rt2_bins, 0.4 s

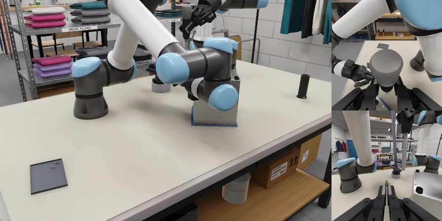R 435 -218 217, -97 26 -6, 26 97 -1, 3. L 379 -148 380, -1 -81 -58, -100 1 1, 29. Camera 1220 -866 521, -74 54 -39, 59 80 0

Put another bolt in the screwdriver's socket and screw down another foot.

0 128 128 128 128 128 128 243 150 89 127 128 128 128 199
